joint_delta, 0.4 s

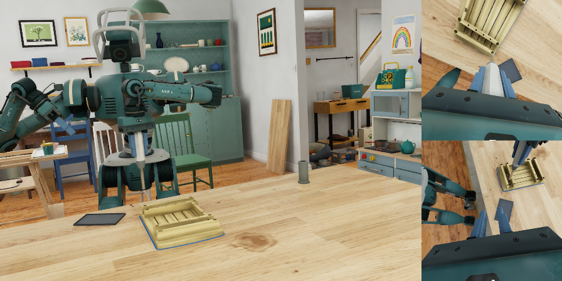R joints 46 52 -20 120 106 -96 135, 375 -173 303, 0 64 -77, 97 17 15, 24. L joints 86 22 -79 90 87 -100 -83, 476 60 226, 0 0 -100, 50 -87 0, 30. Torso joints 386. Base. Camera 1716 162 447, -98 11 -16, 12 99 -8

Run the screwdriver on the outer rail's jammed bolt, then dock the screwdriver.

R499501501501500501500500 L456503478502459540496470 B500500500
